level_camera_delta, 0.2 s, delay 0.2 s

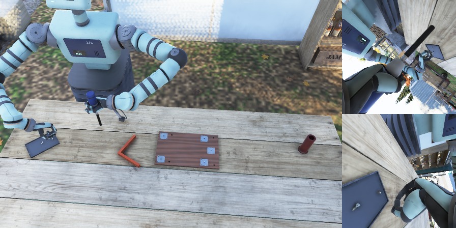R -593 1099 751, 30 89 -33, 74 0 67, 0, tips 15 33 91, 16 43 92, 6 37 57. L -381 878 742, -82 6 -57, 56 -12 -82, 0, tips 30 -55 85, 16 -30 60, 4 -28 60. Base. Camera 1905, 0 77 64, 100 0 0

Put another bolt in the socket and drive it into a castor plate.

R537483502497530497500t500503499i500497498m500500500 L500500500500500500500t498493496i501493483m500491488
